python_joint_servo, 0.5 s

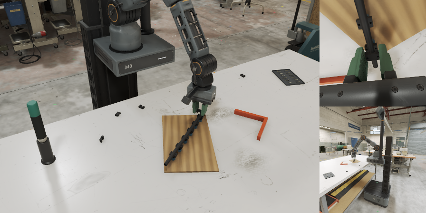R joints -10 49 95 0 36 -112, 539 82 65, 0 0 -100, -85 -53 0, 23. Torso joints 525. Base. Camera 1289 -524 732, -72 41 -57, 50 87 -1
arm.servo_j([-0.169, 0.864, 1.657, -0.002, 0.622, -1.962])
arm.gripper.move(0.023)
torso.move(0.525)
base.move(0.000, 0.000, 0.000)

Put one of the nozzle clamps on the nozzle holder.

arm.servo_j([-0.171, 0.883, 1.644, -0.003, 0.615, -1.957])
arm.gripper.move(0.000)
